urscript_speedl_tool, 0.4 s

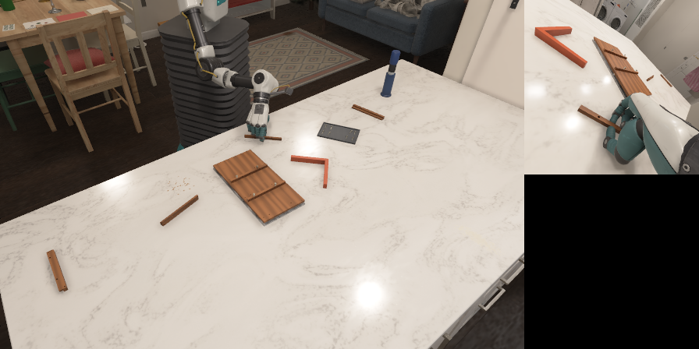R -6 836 1127, 1 99 -12, -20 -12 -97, 0, tips 18 36 106, 19 55 108, 7 44 64, -10 43 57, -22 41 52. Base. Camera 832, -1 67 74, 100 1 0

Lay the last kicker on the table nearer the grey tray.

speedl(in_tool([0.000, 0.000, 0.000, 0.00, 0.00, 0.00]), a=5)
rq_move(246)
set_thumb([0.000, -0.010, 0.002])
set_index([-0.001, 0.009, 0.000])
set_middle([0.000, 0.000, 0.000])
set_ring([0.000, 0.000, 0.000])
set_little([0.000, 0.000, 0.000])
set_base([0.000, 0.000, 0.000])
